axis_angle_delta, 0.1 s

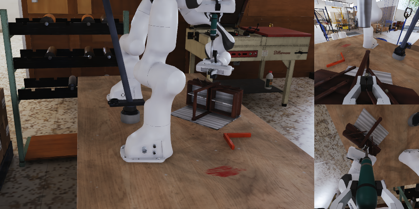R 449 68 513, 1 0 -100, -97 25 -1, 30. L 455 76 223, -64 -76 -14, -76 65 0, 2. Camera -230 -1581 674, 22 91 -34, 98 -22 3

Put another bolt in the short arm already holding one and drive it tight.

right position: 0.0 0.0 0.1; gripper: 0.0
left position: 0.0 0.0 0.0; gripper: 0.0
